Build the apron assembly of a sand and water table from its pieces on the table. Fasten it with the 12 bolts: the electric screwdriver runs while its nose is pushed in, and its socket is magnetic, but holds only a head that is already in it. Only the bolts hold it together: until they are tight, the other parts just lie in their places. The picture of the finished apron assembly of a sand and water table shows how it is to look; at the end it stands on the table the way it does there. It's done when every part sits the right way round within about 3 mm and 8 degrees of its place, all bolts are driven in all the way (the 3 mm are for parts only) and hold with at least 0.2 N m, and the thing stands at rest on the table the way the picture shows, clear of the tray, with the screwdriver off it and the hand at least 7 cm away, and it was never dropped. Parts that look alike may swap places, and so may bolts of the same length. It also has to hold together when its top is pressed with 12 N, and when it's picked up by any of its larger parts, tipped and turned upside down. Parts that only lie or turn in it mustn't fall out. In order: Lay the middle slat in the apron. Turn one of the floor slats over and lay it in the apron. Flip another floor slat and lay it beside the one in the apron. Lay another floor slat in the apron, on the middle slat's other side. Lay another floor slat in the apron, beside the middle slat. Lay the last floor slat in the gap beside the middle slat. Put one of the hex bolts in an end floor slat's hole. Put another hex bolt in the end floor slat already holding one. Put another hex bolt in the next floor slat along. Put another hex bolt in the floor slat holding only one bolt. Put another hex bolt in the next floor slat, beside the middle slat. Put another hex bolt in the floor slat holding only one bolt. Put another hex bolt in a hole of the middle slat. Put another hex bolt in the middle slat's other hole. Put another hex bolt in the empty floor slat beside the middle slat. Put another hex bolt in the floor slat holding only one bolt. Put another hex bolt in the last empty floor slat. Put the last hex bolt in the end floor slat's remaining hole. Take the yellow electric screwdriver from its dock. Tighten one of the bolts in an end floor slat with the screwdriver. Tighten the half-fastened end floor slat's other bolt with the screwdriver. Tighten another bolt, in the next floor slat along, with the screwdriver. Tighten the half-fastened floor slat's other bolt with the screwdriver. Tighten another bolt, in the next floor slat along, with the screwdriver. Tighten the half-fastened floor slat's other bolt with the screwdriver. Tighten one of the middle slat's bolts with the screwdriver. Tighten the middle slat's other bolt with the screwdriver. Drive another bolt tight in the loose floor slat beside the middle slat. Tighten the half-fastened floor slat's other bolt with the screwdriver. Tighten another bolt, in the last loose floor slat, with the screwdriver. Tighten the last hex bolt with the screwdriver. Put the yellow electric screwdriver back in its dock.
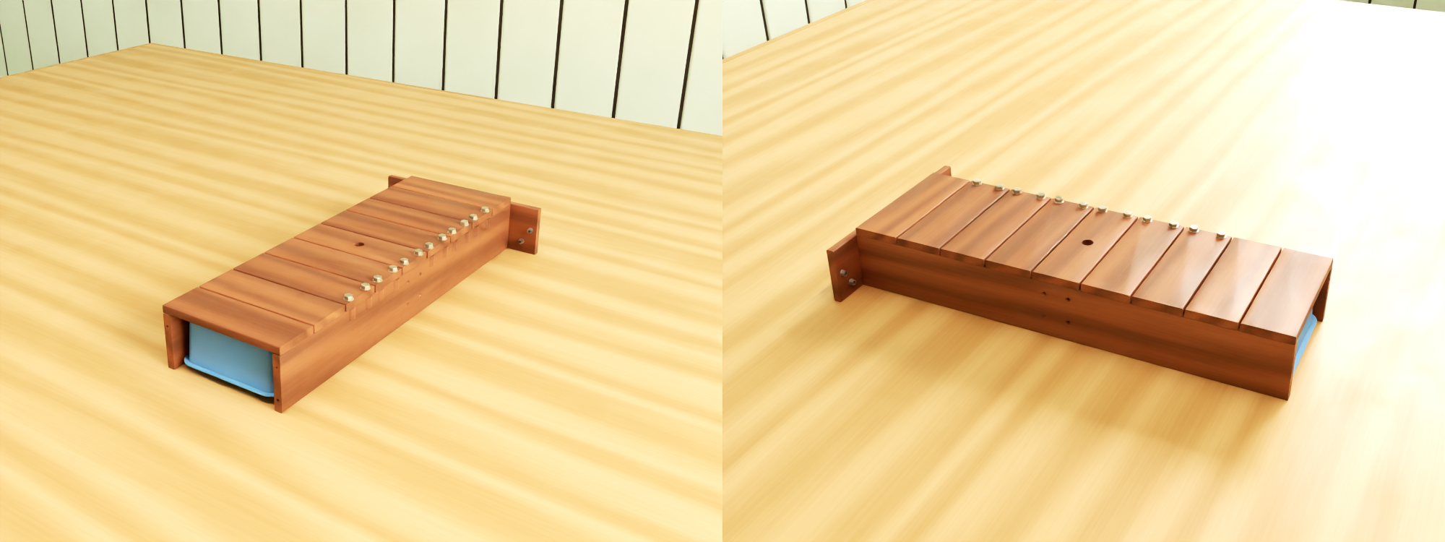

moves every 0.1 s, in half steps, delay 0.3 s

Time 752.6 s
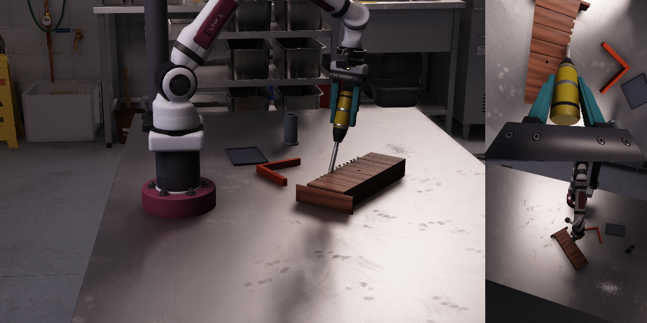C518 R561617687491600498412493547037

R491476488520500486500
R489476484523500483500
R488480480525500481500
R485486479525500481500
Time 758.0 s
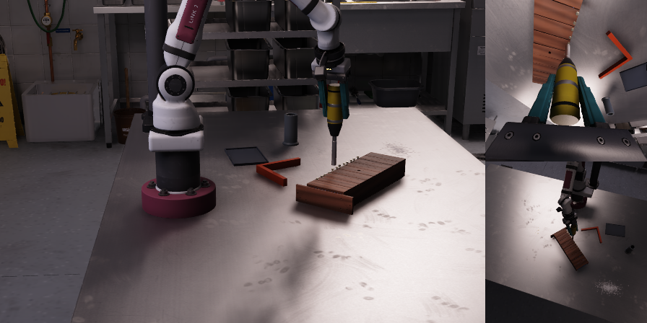C518 R556611681515595529411499546037

R498504498
R500502500
R500502500
R500504500
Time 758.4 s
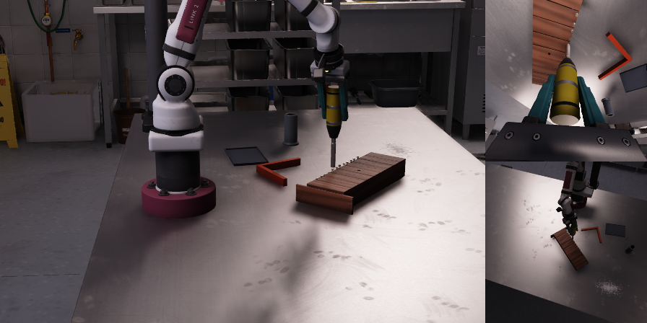C518 R555612680515595529411500546037

R500506500
R500504500
R500506500
R500508500
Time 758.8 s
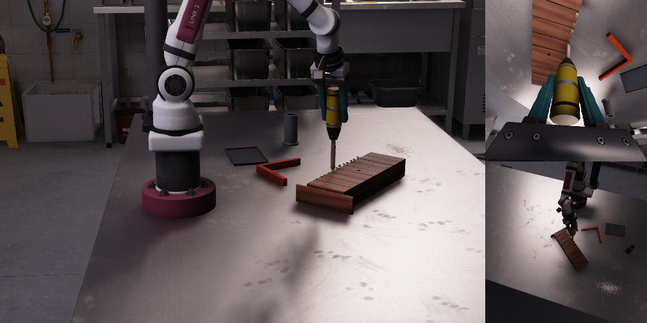C518 R555613680515595529411499546037

R502510500
hold
hold
R500504500
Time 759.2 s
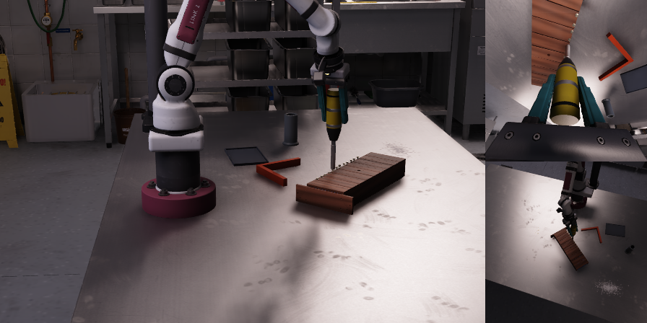C518 R556614680515595529411499546037

hold
R500506502
hold
hold
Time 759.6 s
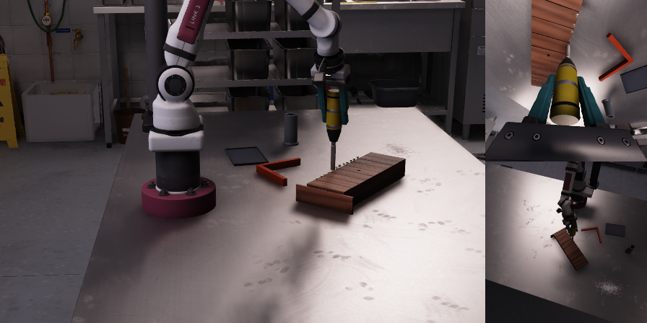C518 R556614680514595529411499546037

R500504500
hold
hold
R500504500
